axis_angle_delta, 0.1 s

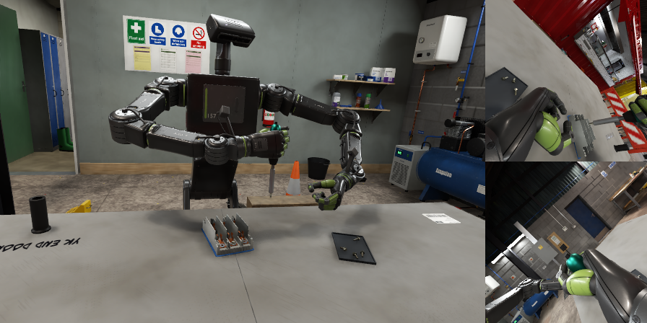R 417 141 305, -67 74 1, 73 66 19, 0, tips 35 64 103, 20 38 68, 5 37 68, -9 32 64, -22 31 61. L 477 217 135, -6 -99 -10, -97 4 24, 5, tips 18 -32 106, 18 -62 108, 6 -43 74, -10 -40 66, -21 -39 60. Base. Camera 1237 -176 441, -94 22 -25, 21 98 6

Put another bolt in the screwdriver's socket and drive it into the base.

right position: 1.2 -3.3 -2.0; rotation: -0.46 -0.89 0.00 3.1; thumb: -0.1 0.1 -0.1; index: 0.1 0.8 -1.3; middle: 0.1 0.8 -1.3; ring: -0.2 1.1 -1.2; little: 0.0 0.9 -1.2
left position: 1.1 0.8 -1.0; rotation: 0.57 0.55 0.61 13.0; gripper: 0.5; thumb: 0.0 0.0 0.0; index: 0.0 0.0 0.0; middle: 0.0 0.0 0.0; ring: 0.0 0.0 0.0; little: 0.0 0.0 0.0
base: 0.0 0.0 0.0
